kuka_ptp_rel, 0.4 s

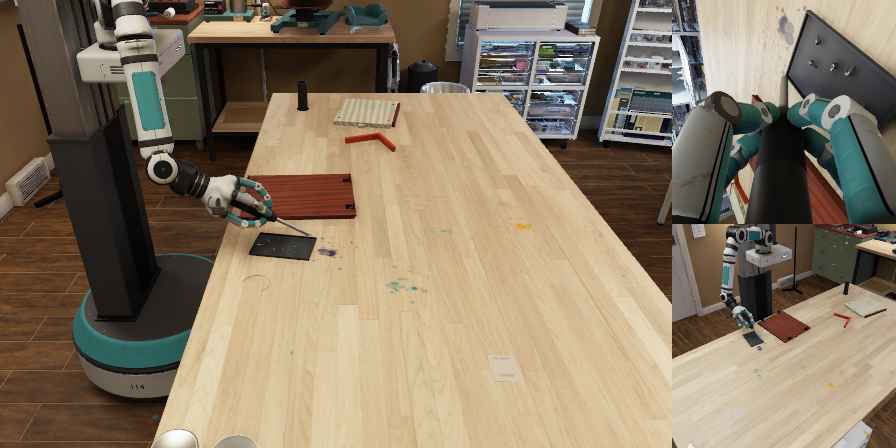R joints 66 67 92 90 55 73, 483 -436 850, 83 15 -53, -48 68 -56, 26, tips 0 -20 146, 18 -6 146, 12 16 146, -13 19 146, -21 -7 146. Torso joints 780. Base. Camera 683 -1570 1505, -2 86 -52, 100 2 0

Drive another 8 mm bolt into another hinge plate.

PTP_REL {A1 -6.97, A2 -9.96, A3 2.64, A4 -14.81, A5 -15.10, A6 -4.51}
GRIP(10.7)
